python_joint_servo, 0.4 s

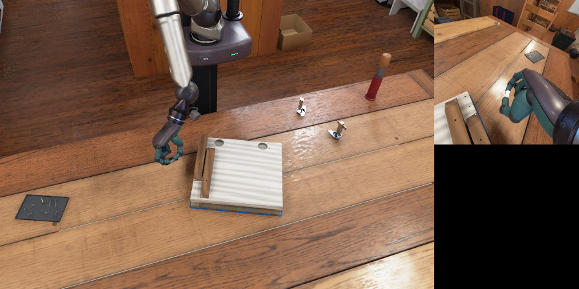R joints 49 49 30 106 66 -35 -27, 553 -269 119, 35 9 -93, 22 -98 -1, 6, tips 18 32 106, 19 60 108, 6 45 62, -10 43 56, -22 42 51. Torso joints 705. Base. Camera 1364 -379 1087, -64 21 -74, 30 95 1
arm.servo_j([0.855, 0.856, 0.527, 1.844, 1.159, -0.619, -0.466])
arm.gripper.move(0.006)
arm.move_thumb(0.018, 0.032, 0.106)
arm.move_index(0.019, 0.060, 0.108)
arm.move_middle(0.006, 0.045, 0.062)
arm.move_ring(-0.010, 0.043, 0.056)
arm.move_little(-0.022, 0.042, 0.051)
torso.move(0.705)
base.move(0.000, 0.000, 0.000)

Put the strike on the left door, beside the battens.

arm.servo_j([0.893, 0.872, 0.534, 1.783, 1.013, -0.366, -0.647])
arm.gripper.move(0.000)
arm.move_thumb(0.018, 0.038, 0.104)
arm.move_index(0.019, 0.053, 0.105)
arm.move_ring(-0.011, 0.043, 0.056)
